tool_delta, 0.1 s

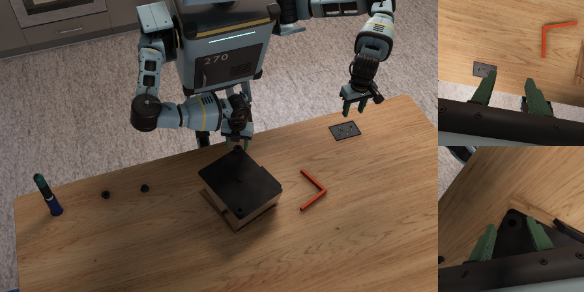R 35 1388 1092, 0 100 0, 98 0 -22, 52. L 437 1234 1118, 0 100 0, -95 0 -31, 48. Base. Camera 2300, -2 79 62, 100 2 0

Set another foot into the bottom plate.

R486473477500500500504 L500500500
